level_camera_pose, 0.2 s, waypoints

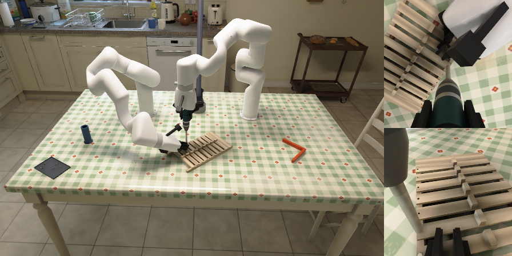R -40 847 1070, 78 50 39, 44 0 -90, 11. L -26 690 1116, 1 100 0, -95 0 31, 34. Camera 891, 0 57 82, 100 -1 0
R490712518578550539544500410011 L493672529501600500405500531034

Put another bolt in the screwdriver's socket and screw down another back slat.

R490712518577551538543500410011 L493673529501600499405501531000
